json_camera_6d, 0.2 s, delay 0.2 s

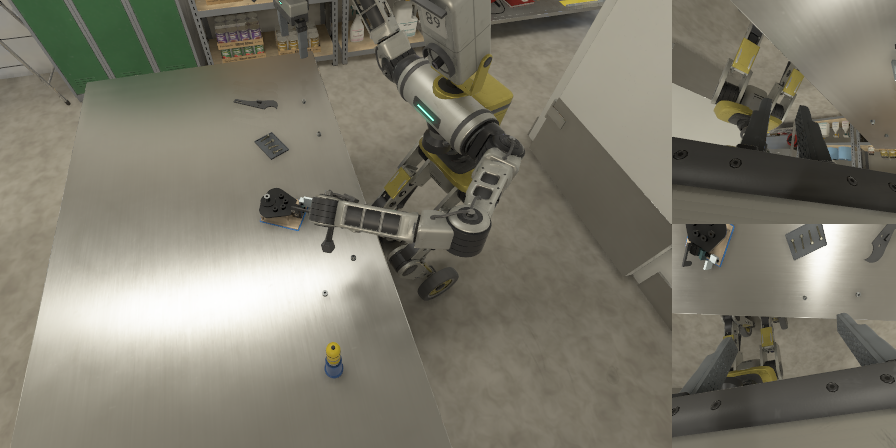R -113 -488 996, 1 55 83, -48 -73 49, 110. L 53 -24 985, 37 2 93, -80 -50 33, 28. Base. Camera 1743, 0 -55 -83
{"right": {"position": [-0.113, -0.488, 0.996], "rotation": [-0.879, 0.401, -0.259, -0.477, -0.729, 0.490], "gripper": 0.110}, "left": {"position": [0.053, -0.024, 0.985], "rotation": [-0.469, 0.867, 0.167, -0.803, -0.498, 0.328], "gripper": 0.028}, "base": [0.000, 0.000, 0.000]}

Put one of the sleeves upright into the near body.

{"right": {"position": [-0.113, -0.488, 0.996], "rotation": [-0.879, 0.401, -0.259, -0.477, -0.730, 0.490], "gripper": 0.110}, "left": {"position": [0.048, 0.053, 1.038], "rotation": [-0.278, 0.893, 0.354, -0.891, -0.378, 0.253], "gripper": 0.028}, "base": [0.000, 0.000, 0.000]}
